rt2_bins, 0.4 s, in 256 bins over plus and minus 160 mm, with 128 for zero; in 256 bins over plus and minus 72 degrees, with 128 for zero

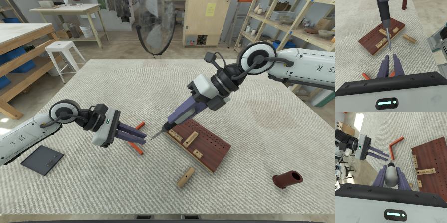R 397 -29 236, -5 62 -78, 33 -73 -60, 34. L 388 102 124, 5 -71 -71, -100 -8 0, 16. Base. Head 0 48. Camera 149 0 554, 67 0 -74, 0 -100 0

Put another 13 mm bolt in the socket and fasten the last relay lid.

0 119 94 127 97 126 128 254 126 173 125 138 131 130 224 128 128 128 128 128
